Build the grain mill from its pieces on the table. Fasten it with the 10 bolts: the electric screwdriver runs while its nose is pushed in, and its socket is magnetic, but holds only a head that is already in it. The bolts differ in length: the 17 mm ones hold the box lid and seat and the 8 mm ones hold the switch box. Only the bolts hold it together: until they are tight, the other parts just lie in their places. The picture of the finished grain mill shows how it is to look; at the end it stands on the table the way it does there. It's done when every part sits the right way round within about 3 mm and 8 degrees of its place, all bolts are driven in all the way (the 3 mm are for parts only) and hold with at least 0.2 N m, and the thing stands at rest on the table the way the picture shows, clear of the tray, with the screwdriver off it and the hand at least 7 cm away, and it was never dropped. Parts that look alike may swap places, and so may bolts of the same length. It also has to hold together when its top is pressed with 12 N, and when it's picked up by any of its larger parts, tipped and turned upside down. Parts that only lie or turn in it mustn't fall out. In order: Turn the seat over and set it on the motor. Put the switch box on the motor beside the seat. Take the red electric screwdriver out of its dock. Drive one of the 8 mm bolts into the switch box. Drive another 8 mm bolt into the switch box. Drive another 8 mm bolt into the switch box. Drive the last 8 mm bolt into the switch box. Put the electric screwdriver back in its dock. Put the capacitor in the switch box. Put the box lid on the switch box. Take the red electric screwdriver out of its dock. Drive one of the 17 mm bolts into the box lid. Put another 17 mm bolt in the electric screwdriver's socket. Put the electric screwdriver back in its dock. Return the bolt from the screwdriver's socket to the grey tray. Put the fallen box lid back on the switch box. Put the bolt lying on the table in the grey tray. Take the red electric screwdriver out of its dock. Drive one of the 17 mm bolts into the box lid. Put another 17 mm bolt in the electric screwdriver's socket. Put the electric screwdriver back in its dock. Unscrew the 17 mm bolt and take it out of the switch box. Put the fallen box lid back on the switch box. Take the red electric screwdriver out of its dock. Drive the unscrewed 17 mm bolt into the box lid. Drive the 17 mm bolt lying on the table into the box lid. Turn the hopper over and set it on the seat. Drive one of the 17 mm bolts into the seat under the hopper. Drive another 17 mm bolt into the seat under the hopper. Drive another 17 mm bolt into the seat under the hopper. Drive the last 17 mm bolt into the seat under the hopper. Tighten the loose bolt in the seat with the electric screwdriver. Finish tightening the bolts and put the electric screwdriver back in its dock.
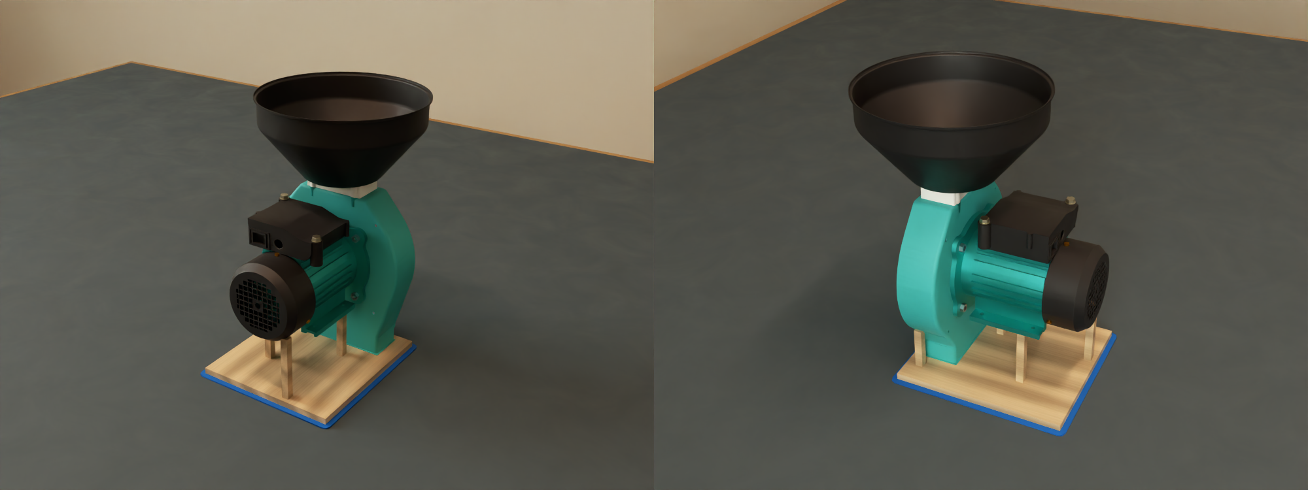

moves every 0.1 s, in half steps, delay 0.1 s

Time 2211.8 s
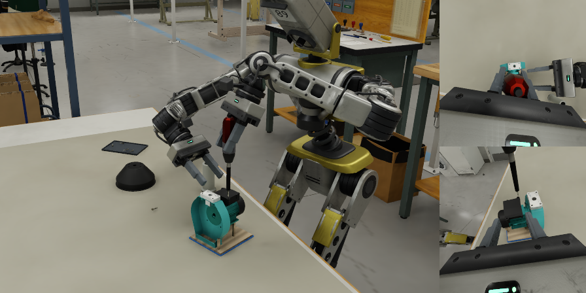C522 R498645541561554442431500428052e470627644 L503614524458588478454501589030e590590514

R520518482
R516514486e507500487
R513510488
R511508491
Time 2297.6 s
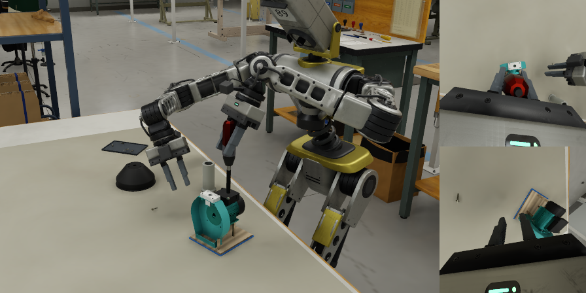C522 R474658557534588468594468512026e466619646 L503616524458588478454501589030e591592514

R483514510489446527497
R483514510491446527500
R483514510491444525497
R483514510493444523500
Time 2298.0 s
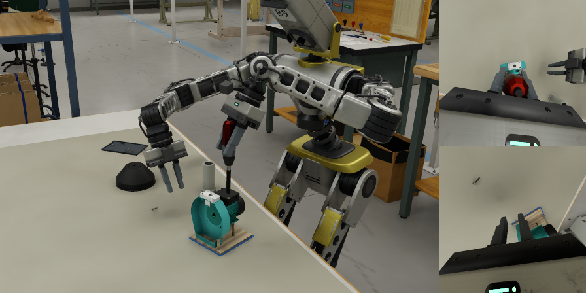C522 R471661559528592473587487547023e466618645 L503616524458588478454501589030e591592514

R481514512495444525497
R483514512495442523500e498488496
R483514510494442521497
R481512510496442521500
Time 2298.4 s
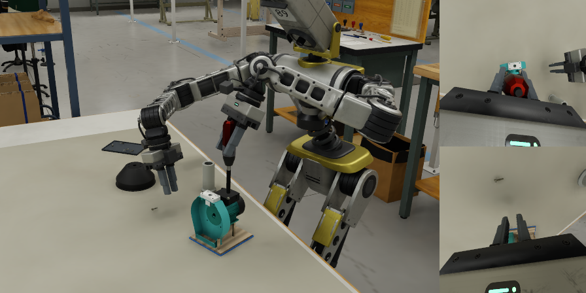C522 R466664562521596481554505584014e466616644 L503616524458588478454501589030e591592514

R483512512498442520497
R483514512498442518500
R481514512500442518497
R483514512502440518500
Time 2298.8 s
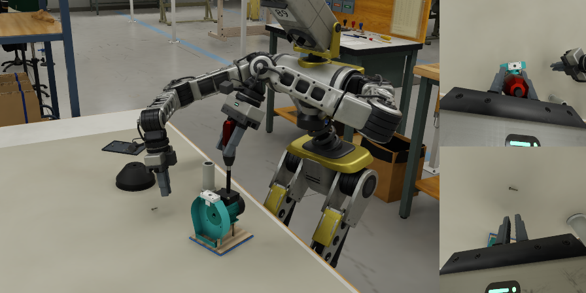C522 R463667564515598486517511598011e466616643 L503616524458588478454501589030e591592514

R483512510502440516503
R483512510502440514500
R483512510504440514500e499490494
R483512510505442511500
